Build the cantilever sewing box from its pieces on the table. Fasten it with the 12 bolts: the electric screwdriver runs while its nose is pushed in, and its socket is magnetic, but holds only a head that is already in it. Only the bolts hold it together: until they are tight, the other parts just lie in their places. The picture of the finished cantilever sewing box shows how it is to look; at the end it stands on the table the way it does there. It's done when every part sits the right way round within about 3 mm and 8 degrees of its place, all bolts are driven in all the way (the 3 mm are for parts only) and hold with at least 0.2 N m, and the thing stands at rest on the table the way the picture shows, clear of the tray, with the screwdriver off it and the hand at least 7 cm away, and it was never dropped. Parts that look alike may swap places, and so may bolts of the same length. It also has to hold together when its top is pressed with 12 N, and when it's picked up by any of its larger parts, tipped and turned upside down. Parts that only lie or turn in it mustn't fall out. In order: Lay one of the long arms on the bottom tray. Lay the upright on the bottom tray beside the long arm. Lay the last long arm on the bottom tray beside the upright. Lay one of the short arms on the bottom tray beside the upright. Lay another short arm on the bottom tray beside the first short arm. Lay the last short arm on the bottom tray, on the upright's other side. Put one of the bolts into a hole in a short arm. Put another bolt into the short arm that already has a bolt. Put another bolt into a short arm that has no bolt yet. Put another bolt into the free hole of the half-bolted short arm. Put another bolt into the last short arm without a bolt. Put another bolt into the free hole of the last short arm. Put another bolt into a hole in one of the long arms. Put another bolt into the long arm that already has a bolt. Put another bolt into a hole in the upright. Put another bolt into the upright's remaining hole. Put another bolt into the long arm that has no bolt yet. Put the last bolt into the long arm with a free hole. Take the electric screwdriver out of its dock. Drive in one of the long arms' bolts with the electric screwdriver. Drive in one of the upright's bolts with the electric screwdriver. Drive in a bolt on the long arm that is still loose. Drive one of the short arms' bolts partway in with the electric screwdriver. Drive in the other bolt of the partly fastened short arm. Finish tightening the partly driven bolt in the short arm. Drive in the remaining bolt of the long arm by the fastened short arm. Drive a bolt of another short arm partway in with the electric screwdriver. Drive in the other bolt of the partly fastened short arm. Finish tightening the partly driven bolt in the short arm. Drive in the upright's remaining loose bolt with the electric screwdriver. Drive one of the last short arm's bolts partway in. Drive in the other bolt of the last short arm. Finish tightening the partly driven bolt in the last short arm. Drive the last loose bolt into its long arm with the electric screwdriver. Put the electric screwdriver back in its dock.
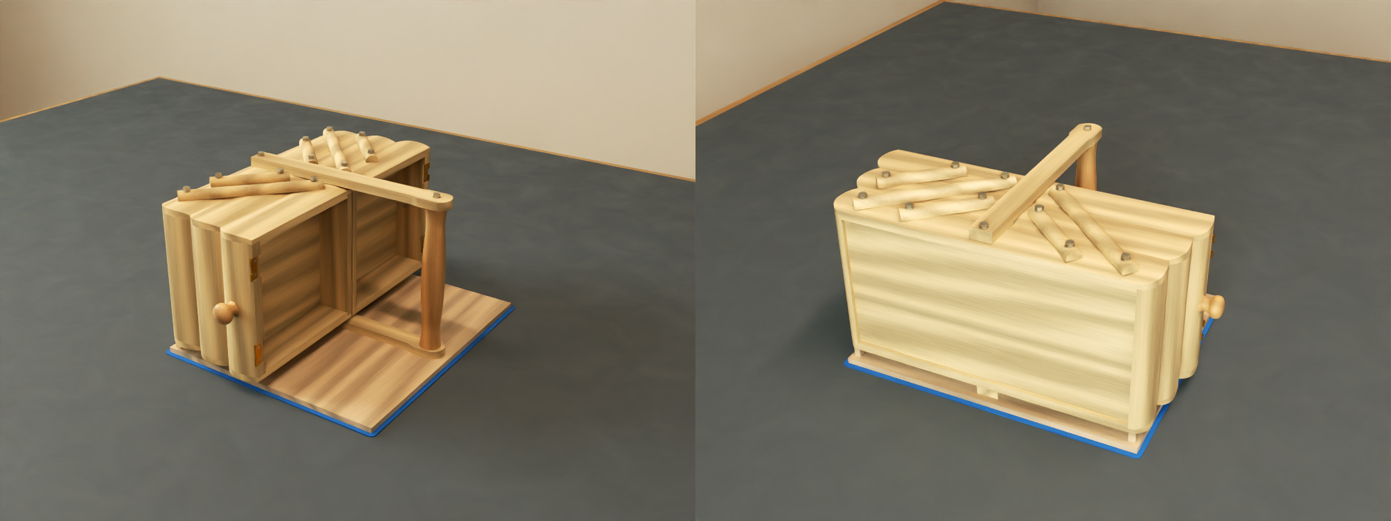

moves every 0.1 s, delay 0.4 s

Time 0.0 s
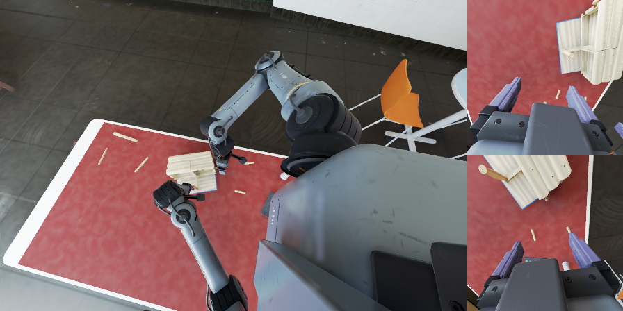C569 R491688313500600501519499598094e533599370 L450681268499600500520501598094e498646194 E422569

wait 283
E507500
E526500
E555500
E587500
E616500
E638500
E651500
E653500
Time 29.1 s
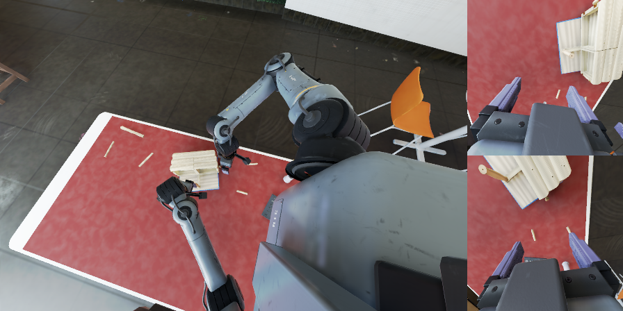C569 R495688314500600501525499597094e540599368 L451681271499600500526501597094e495646195 E428569

E645500
E627500
E600500
E566500
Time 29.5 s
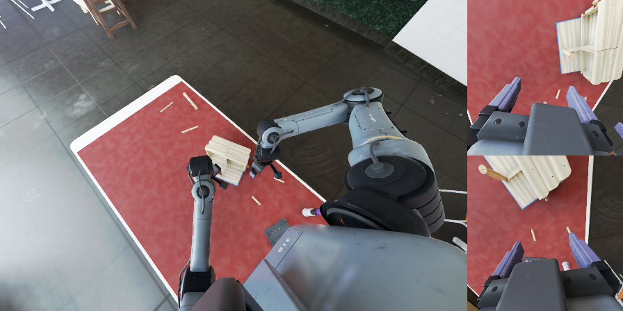C569 R531688303501600501570499572094e597599327 L471680287499600500570501571094e471645199 E460569

hold
hold
hold
hold
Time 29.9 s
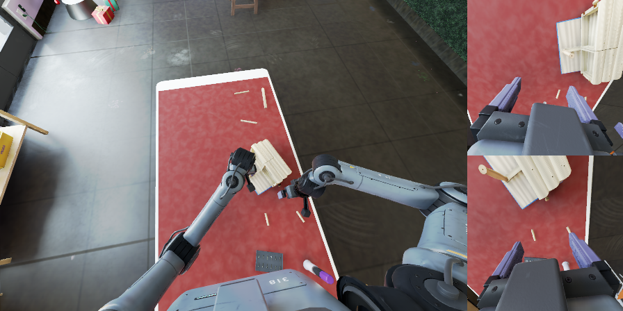C569 R569686273501600500598499519094e637597255 L511678294499600501598501518094e461644222 E493569

hold
hold
hold
hold
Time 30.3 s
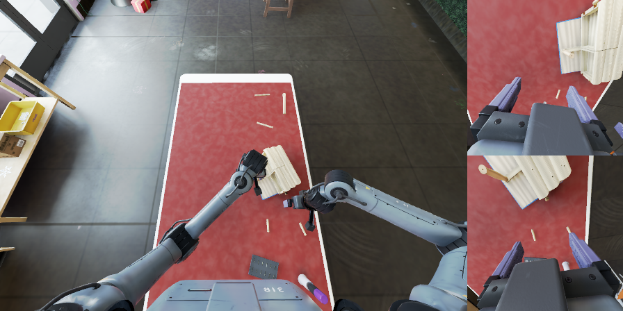C569 R570689261501600500600499501094e634600231 L517681292499600501600501500094e455647229 E500569

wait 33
R499499502500499501500 L498499501503500499500
R496497506501496503500 L494498503507500497500
R492494514503492507500 L486497508513501494500
R488490522506488511500 L478494512521502490500
R484486528508485514500 L472490515528503489500
R481483531510482517500 L467487517531504489500
R481481534513482517500 L465485519532505490500
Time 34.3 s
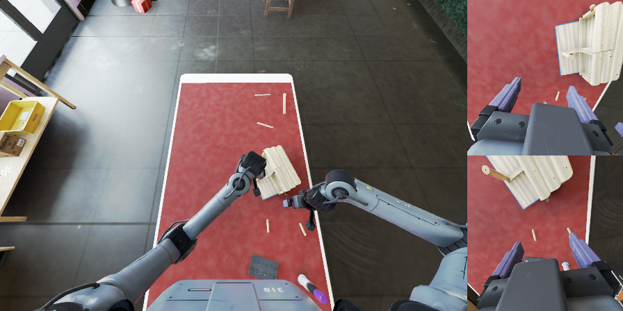C569 R569688262499600501600501504094e634600231 L516681292502600506600498500094e452648228 E500569

R482480535515484516500 L464485518532507492500
R482480536517486515500 L461485518530508495500
R481480537519487514500 L458483518527509497500
R482481537521489512500 L457483516524510499500
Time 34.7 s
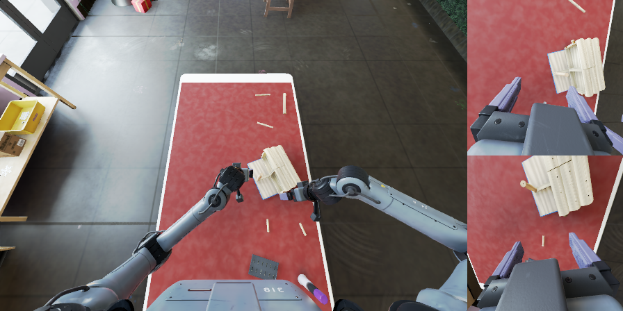C569 R563683273478597509595519527094e638594227 L504677299517589542598484492094e428650220 E500569

R483481536522491510500 L456484516520511501500
R484480535522494508500 L456485516515513503500
R485478536523497506500 L455484516510515504500
R485480534523499503500 L457486515504518505500
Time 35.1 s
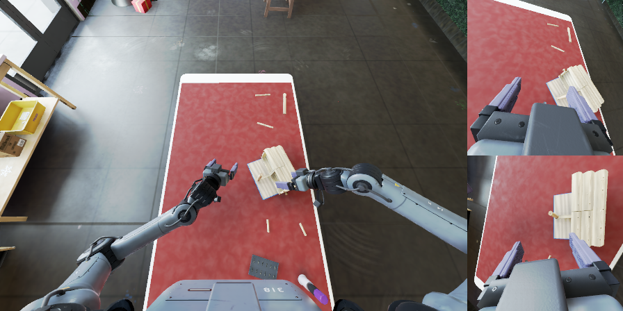C569 R556674289454585524580528553094e640591224 L488670307531560573595483473094e395640218 E500569

R487482530521500501500 L461491512499520507500
R490486523515501500500 L469494509496518507500
R494492515510501500500 L479497505495513505500
R498496508506501500500 L489499503496508502500
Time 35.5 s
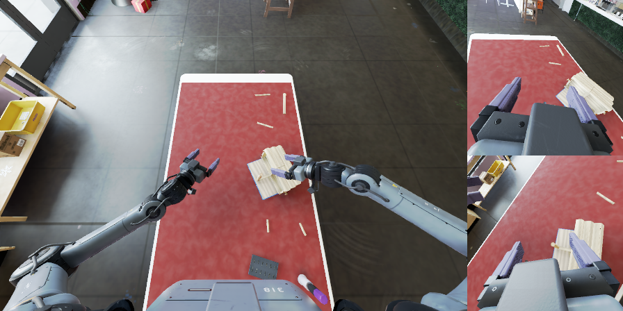C569 R549666305441567545571516569094e639593223 L468662314545544578588495452094e373622217 E500569

hold
hold
hold
hold
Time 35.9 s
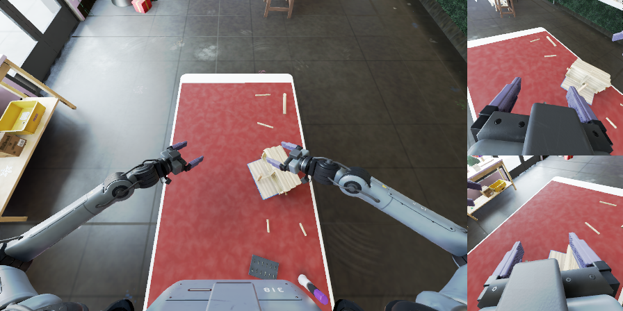C569 R544660315441554560571500571094e637597224 L455659318559551563573501432094e362604221 E500569

hold
B501500498
B506498490
B514494476
R501499502 B523489460
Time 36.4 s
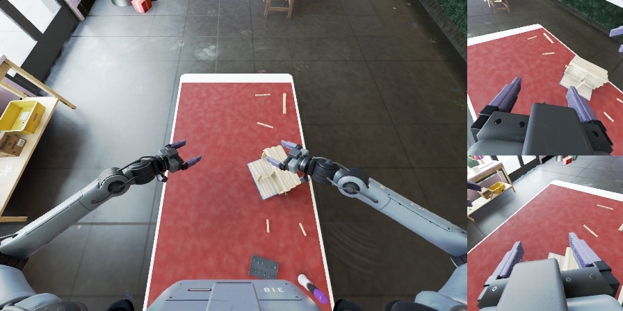C569 R544659316441553561571498570094e637598224 L454659318560552560571500430094e362603222 E500569

B531486447
L501499501 B536483438
B539481432
B541481429
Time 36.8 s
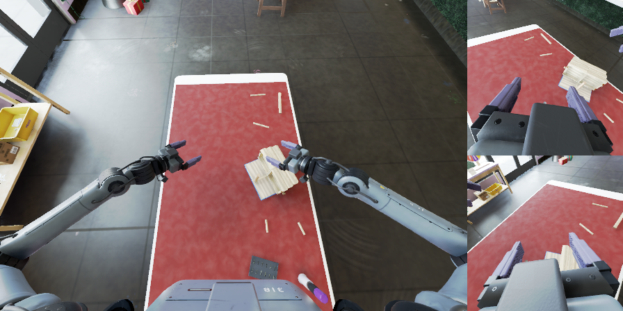C570 R548659315442553562572498569094e639597223 L458659318561552560570500429094e364603220 E500569

B540482431
B537483436
B532485444
B525488455
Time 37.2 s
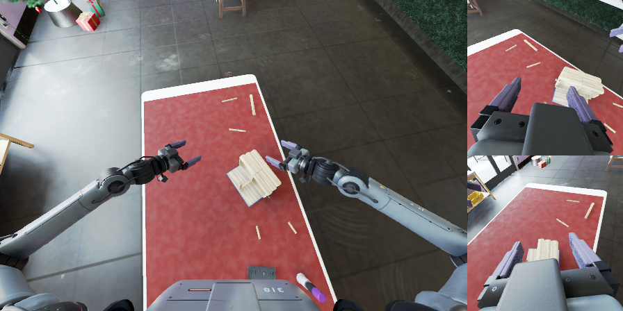C569 R547660318443553563573498568094e636598226 L457660323562552559569500428094e361604223 E500569

B517492469
B509496484
B505499492
B510501485
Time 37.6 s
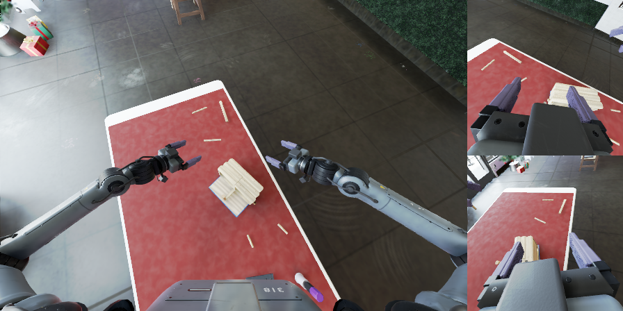C569 R545660318442553562572498569094e636599226 L455660321561552560570500429094e361604222 E500569

B520502469
B531502454
B539501442
B544501435
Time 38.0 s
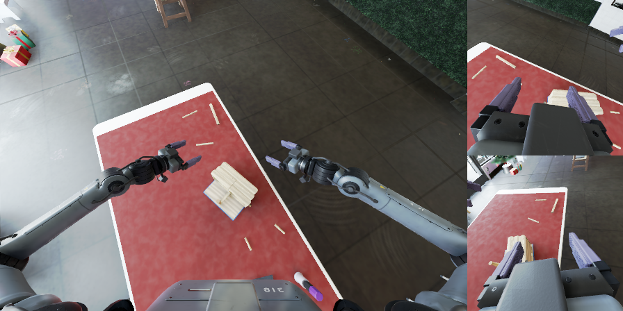C568 R543658317441553561571499570094e637596226 L453658319560552560571500430094e361601222 E500569

B547501431
B547501430
B544500433
B539500441
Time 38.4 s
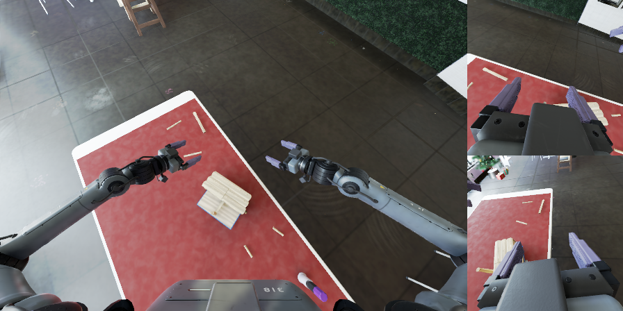C569 R546654316443553563573498568094e636592223 L456653321562552559569500428094e361597221 E500569

B531501452
B522501466
B512501481
hold
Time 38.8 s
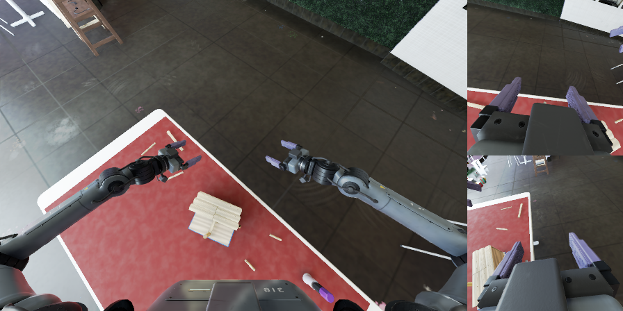C569 R551663319442553562573498569094e642602227 L461663323561552559570500428094e367607223 E500569

hold
hold
hold
hold
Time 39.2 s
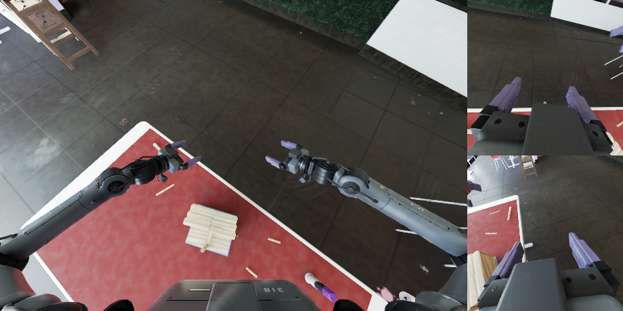C568 R547661313441553561571498570094e640599222 L457661315560552561571500430094e365605218 E500569

hold
hold
hold
hold
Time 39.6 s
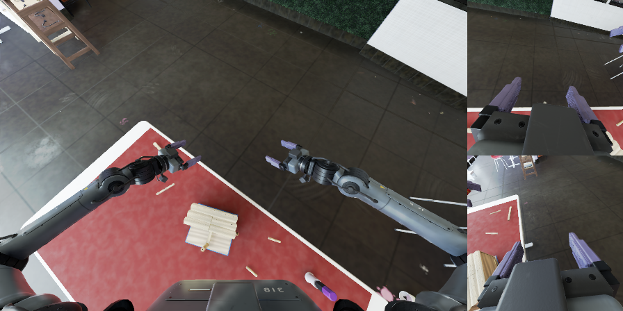C568 R543658317441553561572498570094e635596225 L453657319561552560571500429094e360601224 E500569

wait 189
L500500500500500500466
L497503501499497499500
L492506503497492497500
L484513506493485495500
L475520509489477492500
L468526511487471490500
L465530512486467489500
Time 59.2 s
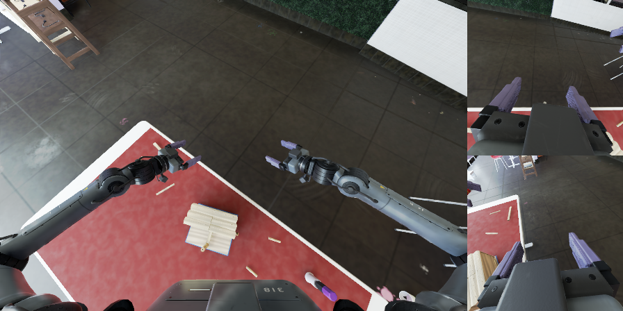C568 R543658317441553561572498570094e635596225 L452658320560552561572499430094e360601223 E500569

L464532510486466489500
L464532507486466489500
L463532503485466488500
L464533499485466488500
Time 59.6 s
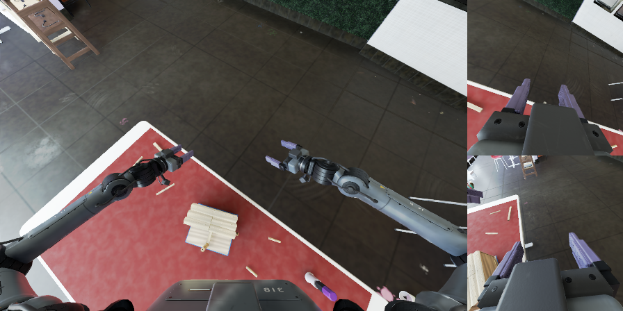C568 R543658317441553561572498570094e635596225 L442666323545556570589481458060e361604221 E500569

L465534496485466489500e510514501
L467536493485466489500
L468536491485466489500
L471537486485466489500
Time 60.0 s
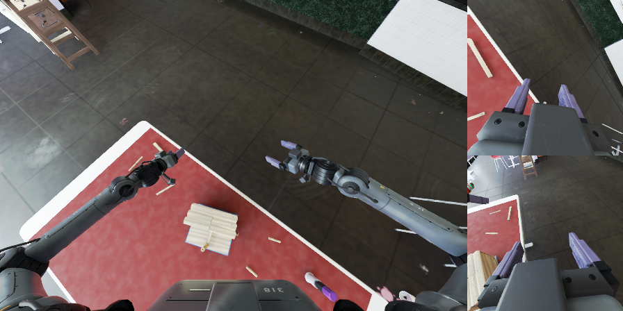C568 R543658317442553561572498570094e635596225 L426680327518567572591461513060e365611219 E500569

L475536482485466488500
L479536479485466488500
L482536477485467489500
L485536475485467489500e541533497
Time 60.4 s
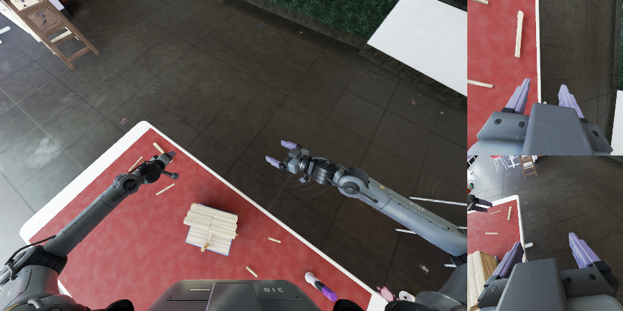C568 R543658317442553561572498570094e635596225 L411696324497581558563456564060e370619219 E500569

L488535473485466489500e554538494
L492536470485466489500e560535497
L494534472487470490500e552525502
L495530476489475491500e539515505
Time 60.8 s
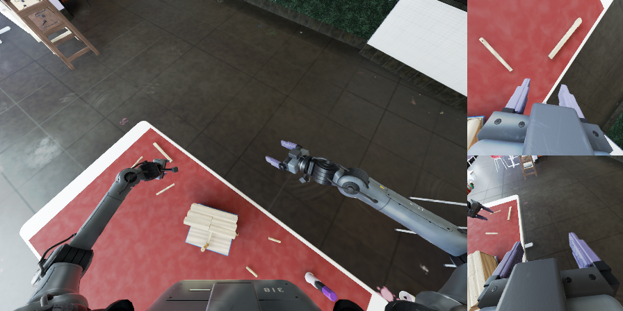C568 R543658317442553561572498570094e635596225 L401712315488593534514468594060e381630219 E500569

L496524484492483495500
L498520493496491498500
L498515499499496500500
L499510500
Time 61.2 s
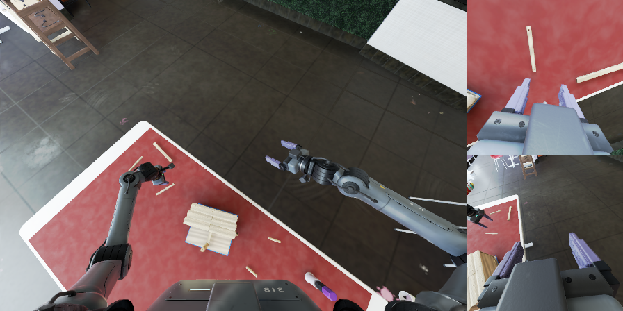C568 R543658317442553561572498570094e635596225 L397727303495600508463491593060e404644218 E500569

L500505501
L499502501
hold
hold
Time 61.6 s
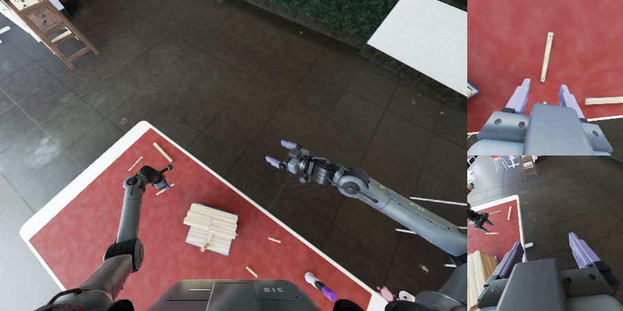C568 R543658317442553561572498570094e635596225 L396737298500600499447500585060e409645220 E500569

hold
hold
hold
hold
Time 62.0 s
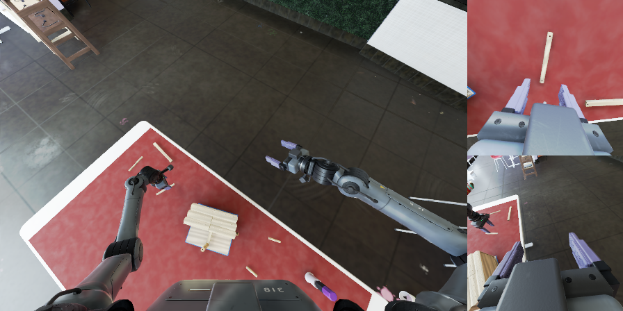C568 R543658317441553561572498570094e635596225 L396738298499600499447500585060e409645221 E500569

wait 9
L499503499500500500466
L496509496
L492516493500499500500
L488524489
L489526489500499500500
L492523491
L496516495
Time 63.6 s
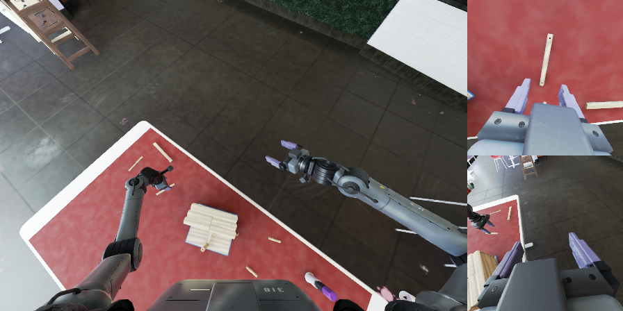C568 R543658317441553561572498570094e635596225 L395741297499600499447500585053e408645221 E500569

L499509498
L500504500
hold
hold
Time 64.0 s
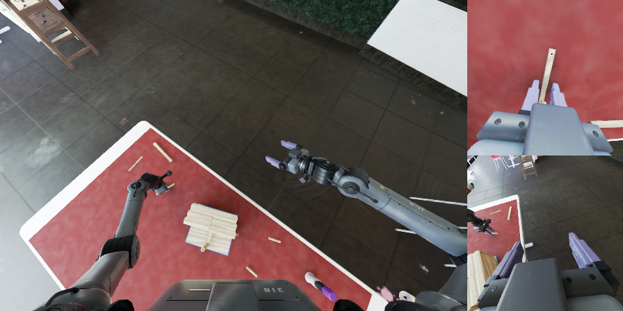C568 R543658317441553561572498570094e635596225 L390751293499600499446500584026e407644224 E500569

hold
hold
hold
hold
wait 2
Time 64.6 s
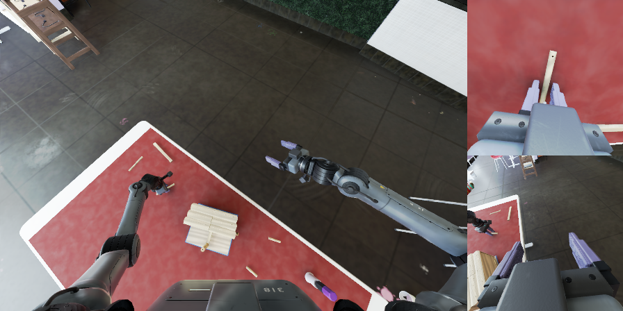C568 R543658317441553561572498570094e635596225 L390753293499600499446500584026e407643225 E500569

L500500501
L499501501
hold
L500501500
hold
L500501500
L500502500
L501503500
L500500500
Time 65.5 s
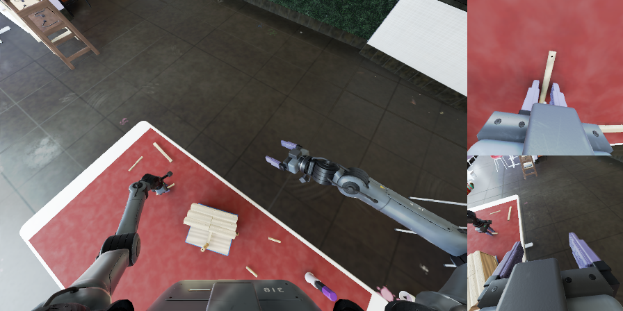C568 R543658317441553561572498570094e635596225 L390753293499600499446500584026e407643225 E500569

hold
L500500500
hold
hold
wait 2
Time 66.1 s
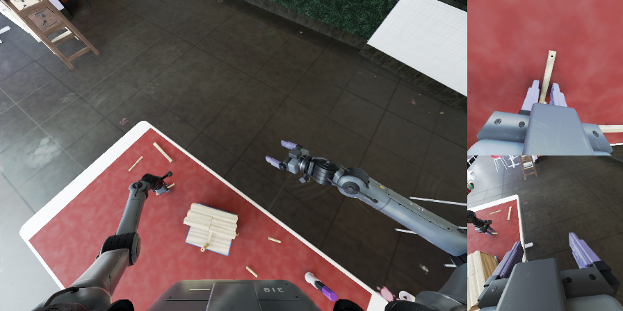C568 R543658317441553561572498570094e635596225 L390753293499600499446500584026e407643226 E500569

L500500500500500500494
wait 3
L500500500500500500494
hold
L500500500500500500494
hold
L500500500500500500497
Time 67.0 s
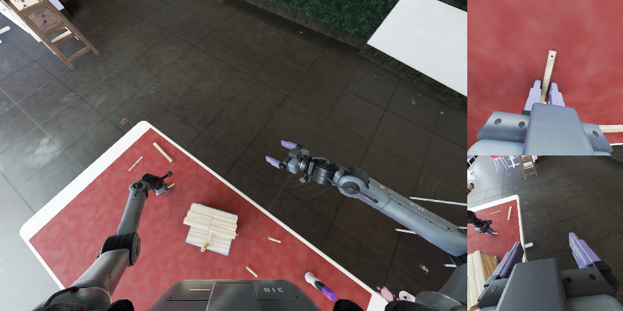C568 R543658317441553561572498570094e635596225 L390753293499600499446500584020e407643225 E500569

hold
L500500500500500500497
L500500500500500500497
L500500500500500500497
L500500500500500500497
L500500500500500500497
L500500500500500500497
L500500500500500500497
L500500500500500500497
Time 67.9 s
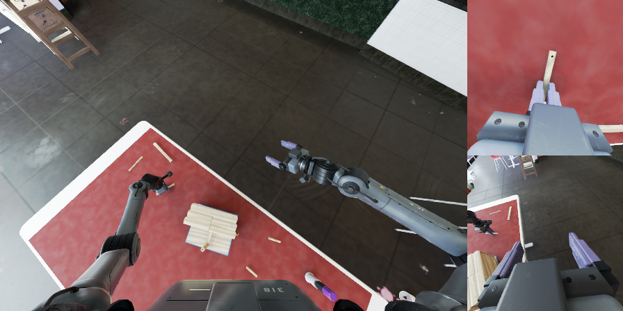C568 R543658317441553561572498570094e635596225 L390753293499600499446500584011e407643225 E500569

L500500500500500500497
L500500500500500500497
L500500500500500500497
L500500500500500500497
L500497500500500500497
L500490500501502500500
L501482501504507500500
L504473503508513501500
L510468503511520502500
L518466504515527502500
L523466506517531503500e481492461
L526465507517532504500
